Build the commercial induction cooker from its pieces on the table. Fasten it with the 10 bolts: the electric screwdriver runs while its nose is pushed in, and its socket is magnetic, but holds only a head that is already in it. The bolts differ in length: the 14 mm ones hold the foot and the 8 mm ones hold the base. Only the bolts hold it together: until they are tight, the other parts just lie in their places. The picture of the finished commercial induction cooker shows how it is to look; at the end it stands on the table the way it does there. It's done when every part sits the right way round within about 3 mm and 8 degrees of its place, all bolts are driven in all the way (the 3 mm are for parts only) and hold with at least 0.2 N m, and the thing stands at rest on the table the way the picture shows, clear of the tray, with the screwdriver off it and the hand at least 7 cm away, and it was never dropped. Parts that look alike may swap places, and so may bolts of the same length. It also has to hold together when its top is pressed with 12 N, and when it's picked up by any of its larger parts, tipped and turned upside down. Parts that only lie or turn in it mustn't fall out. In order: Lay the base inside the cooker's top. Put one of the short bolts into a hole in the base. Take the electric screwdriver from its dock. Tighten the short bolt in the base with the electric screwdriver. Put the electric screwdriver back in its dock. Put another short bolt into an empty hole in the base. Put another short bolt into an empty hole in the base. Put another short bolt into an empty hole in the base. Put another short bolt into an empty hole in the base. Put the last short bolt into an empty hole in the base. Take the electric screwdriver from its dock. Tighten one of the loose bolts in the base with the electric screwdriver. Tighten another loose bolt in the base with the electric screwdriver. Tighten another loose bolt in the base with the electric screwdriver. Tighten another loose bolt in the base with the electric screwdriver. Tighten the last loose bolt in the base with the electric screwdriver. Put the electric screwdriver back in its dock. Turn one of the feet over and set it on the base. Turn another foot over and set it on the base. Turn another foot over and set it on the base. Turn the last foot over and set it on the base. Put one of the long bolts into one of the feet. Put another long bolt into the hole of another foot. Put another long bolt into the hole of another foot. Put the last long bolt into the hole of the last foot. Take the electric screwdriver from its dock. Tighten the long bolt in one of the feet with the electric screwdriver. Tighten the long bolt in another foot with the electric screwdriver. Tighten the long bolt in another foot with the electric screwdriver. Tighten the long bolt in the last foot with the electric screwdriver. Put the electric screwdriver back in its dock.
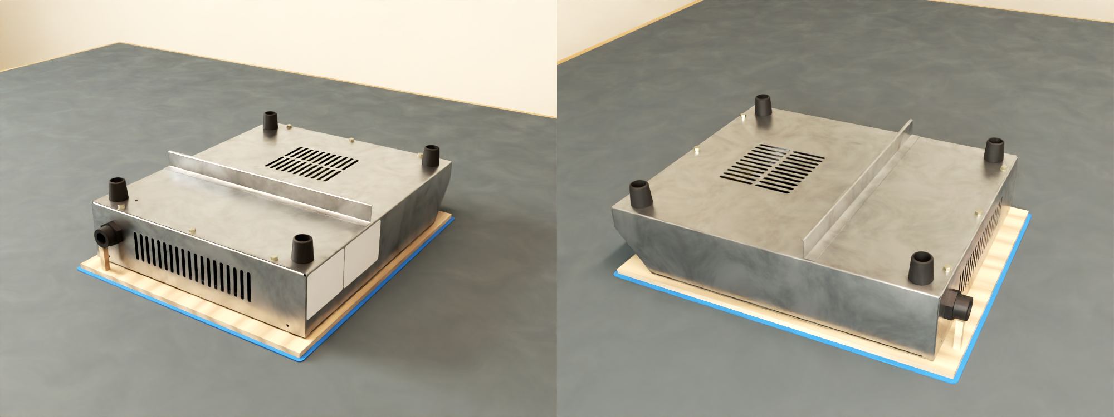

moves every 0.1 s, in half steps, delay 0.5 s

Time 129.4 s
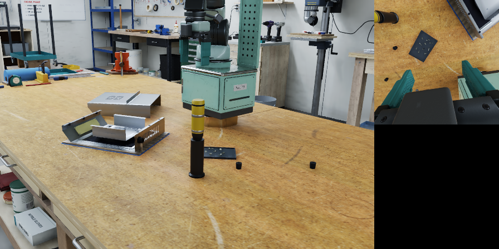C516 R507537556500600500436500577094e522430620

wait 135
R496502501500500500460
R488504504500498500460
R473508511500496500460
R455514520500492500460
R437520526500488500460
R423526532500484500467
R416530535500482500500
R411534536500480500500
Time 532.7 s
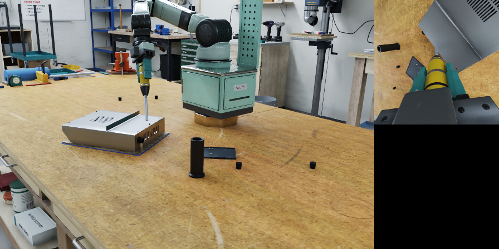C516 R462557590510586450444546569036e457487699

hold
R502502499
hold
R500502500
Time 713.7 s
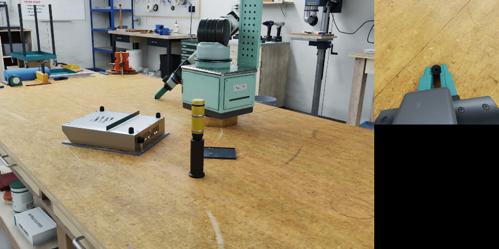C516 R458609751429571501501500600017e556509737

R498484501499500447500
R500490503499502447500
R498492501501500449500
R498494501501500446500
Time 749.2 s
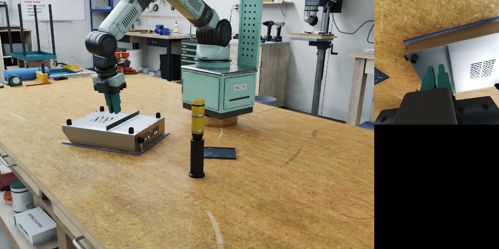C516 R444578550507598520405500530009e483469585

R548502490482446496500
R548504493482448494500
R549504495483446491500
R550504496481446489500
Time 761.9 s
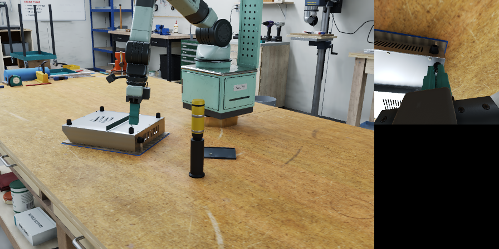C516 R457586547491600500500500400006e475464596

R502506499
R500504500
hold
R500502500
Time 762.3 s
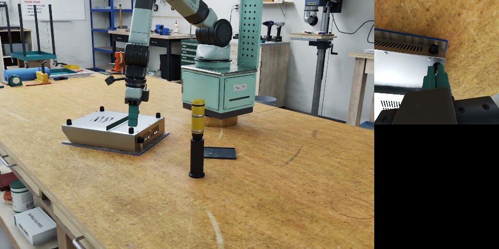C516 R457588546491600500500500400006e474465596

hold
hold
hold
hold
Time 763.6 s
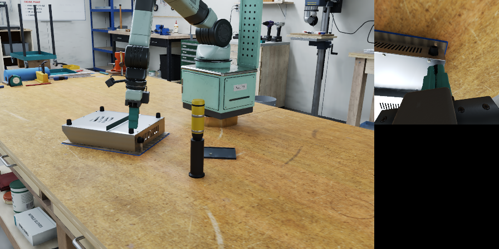C516 R457589546491600500500500400006e474466595

R500484500
R500484500
R500490500
hold
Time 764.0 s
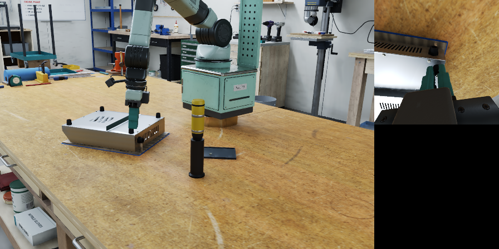C516 R457589546491600500500500400010e474466595

hold
hold
hold
hold
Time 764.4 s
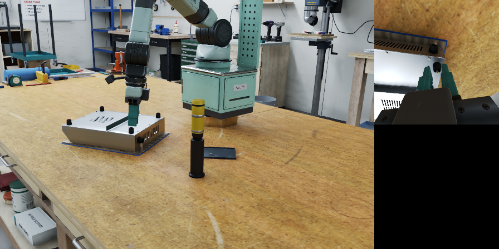C516 R457587546491600500500500400020e474465596

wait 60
R500498500500500500490
R503492500500498500500
R510484500500496500500
R529480498499486498500
R552478498500472497500
R573482496500460497500
R588488492502454496500
R596494493502450496500
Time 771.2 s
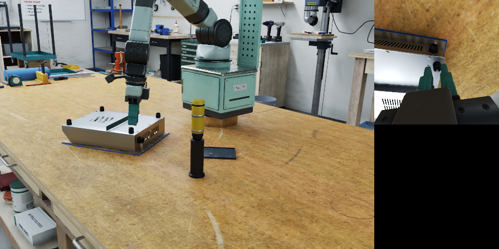C516 R457586546491600500500500400011e475464596

R593500496502450496500
R592506497502450496500
R595510495502448496500
R592516497502450496500
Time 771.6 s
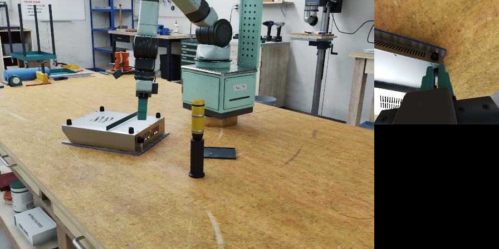C516 R466582546493600498517500402010e478460598

R592520497503450498500
R588528495503452498500
R585536495503452498500
R581550493503454498500
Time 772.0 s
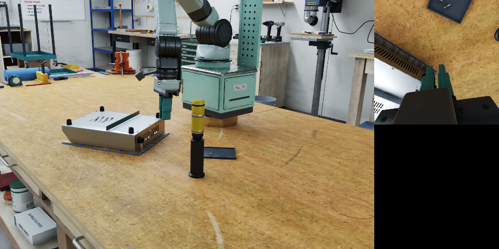C516 R488582544496600498555500417010e484458594

R572560492502460499500
R556566494502472499500
R536564497502484499500
R519552498500492500500
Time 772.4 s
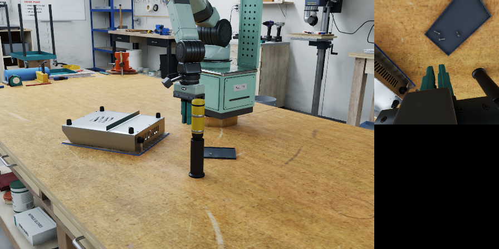C516 R505585544499600499578500438010e488460589

R507536499
R504522499
hold
hold
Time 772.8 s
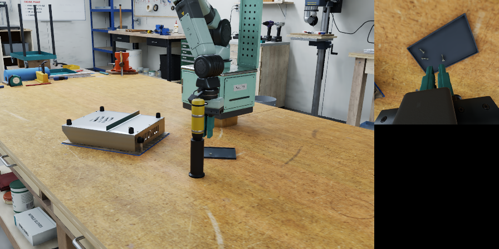C516 R520597542500600500593500462010e494470578

hold
hold
hold
hold
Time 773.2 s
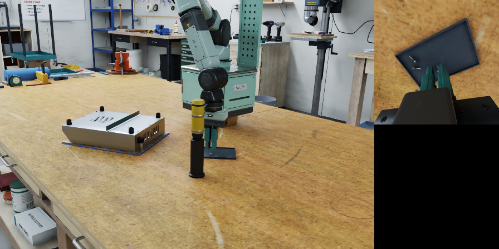C516 R522606542500600500594500466010e497476573

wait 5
R500502500
R500508500
R500514500
R499518498
R499516498
R500512500
R500508500
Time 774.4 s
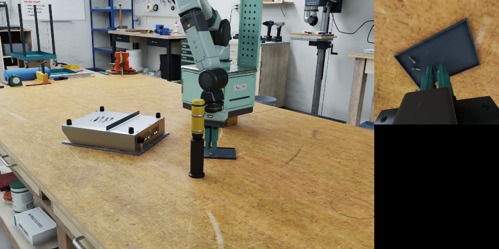C516 R522606542500600500594500466010e497476573

hold
R499502498
hold
hold
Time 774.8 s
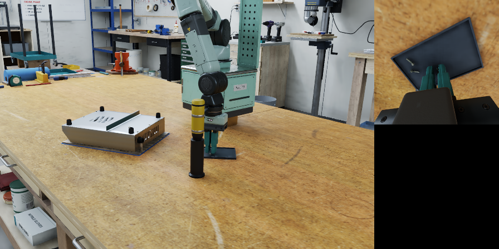C516 R522609542500600500594500466010e498478571

hold
hold
hold
hold
R500500500500500500490
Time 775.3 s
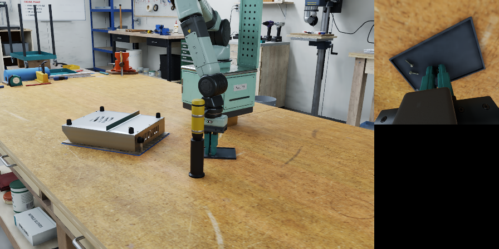C516 R522610542500600500594500466010e498479571

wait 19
R500498500
R500492500
R500480500500502500500
R500464500500506500500
R500458500502518499500
R499460498502536499500
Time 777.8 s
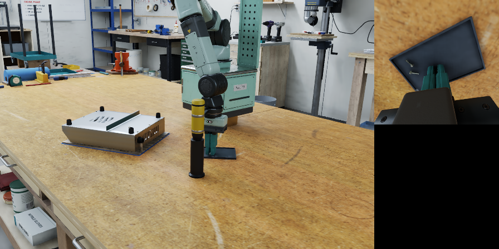C516 R522610542500600500594500466006e498479571

R498472497500550500500
R498482497500554500500
R498492497500554500500
R498496497500554500500
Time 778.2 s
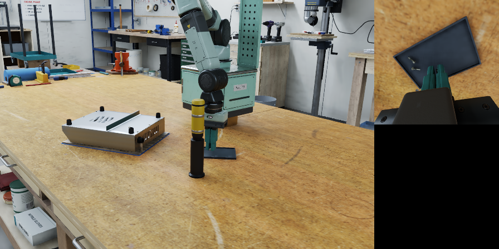C516 R522605542500600500593500463006e498476573

R498500497500556500500
R498504497500554500500
R499510496500552500500
R498514497500550500500
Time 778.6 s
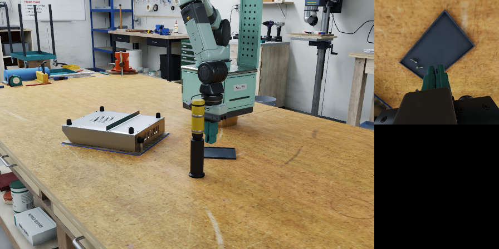C516 R522600541500600500575500433006e499471575

R499518498500544500500
R500524500500534500500
R498526501500524500500
R498524501500512500500
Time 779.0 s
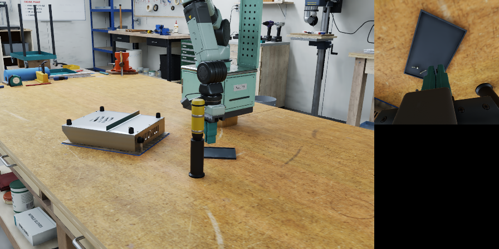C516 R521600541501600500543500410006e502469575

R500518500
hold
hold
hold
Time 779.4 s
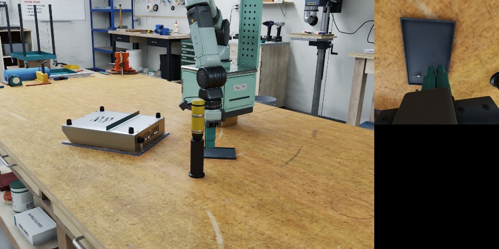C516 R521604540501600500515500401006e506471572

hold
hold
hold
hold
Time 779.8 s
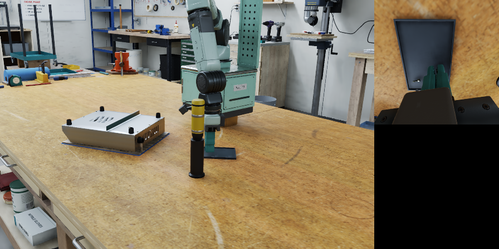C516 R521607540501600500512500401006e507474571

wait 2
R499504498
R499510498
R498512501
R500510500
R500508500
hold
R500504500
R500504500
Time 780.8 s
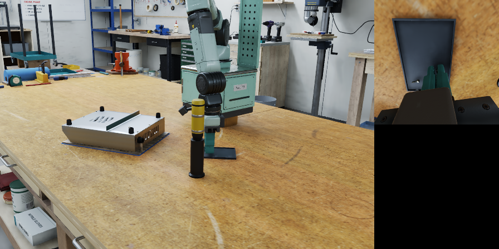C516 R521609540501600500512500401006e507475570

R500504500
R500500500
hold
hold
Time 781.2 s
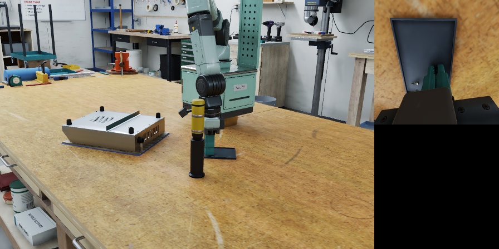C516 R521610540501600500512500401006e508476569

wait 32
R500500500500500500514
R500500500500502500504
hold
hold
hold
R500496500
R500488500
R499476498500500497500
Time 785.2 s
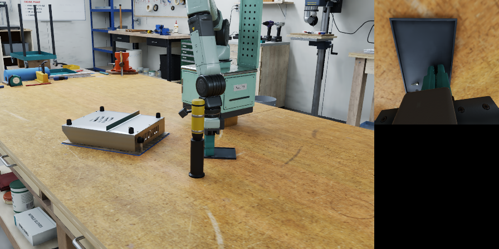C516 R521610540501600500512500401007e508476569

R500464500501500492500
R500464500503500478500
R501472502505500461500
R497482500505500451500
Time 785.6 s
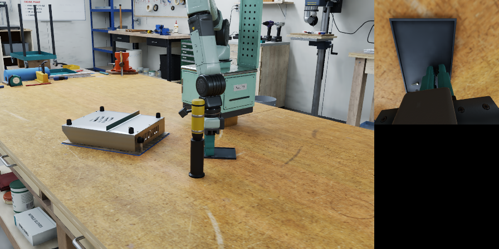C516 R521610540501600500511500401010e508476569

R499486498507500447500
R499492498507500444500
R499494498505500445500
R499498498504500446500
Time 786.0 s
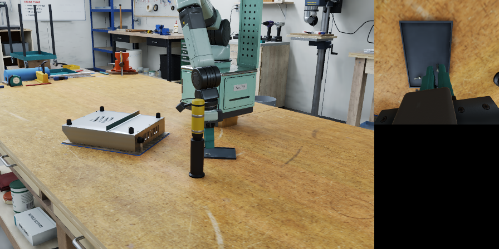C516 R521603540511599502511500401010e499473574

R500502500503500449500
R500506500505500458500
R500508500506500465500
R500510500504500476500
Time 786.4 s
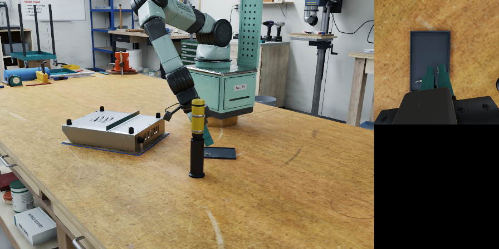C516 R521601540547588506512500401010e468489586

R498512501502502486500
R500508500
hold
hold
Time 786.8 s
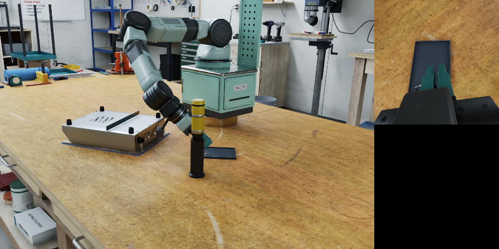C516 R520601540573568508512500401010e454511596

hold
hold
hold
hold
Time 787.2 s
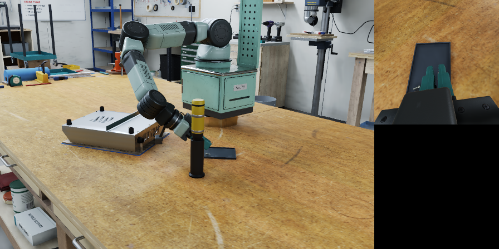C516 R520603540579561508511500401010e452520599

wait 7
R500508500
R498516501
R498518501
R498516501
R500514500
R500510500
R500506500
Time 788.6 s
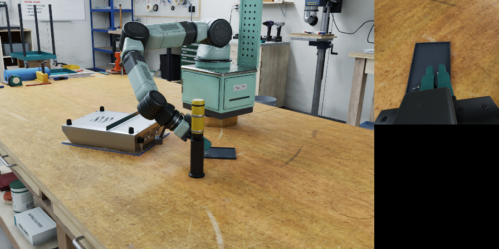C516 R520604540578561509511500401010e452520598

hold
hold
hold
hold
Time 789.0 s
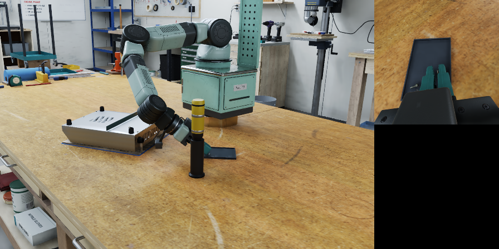C516 R520607540579561509511500401010e453523598

hold
hold
hold
R500500500500500500490
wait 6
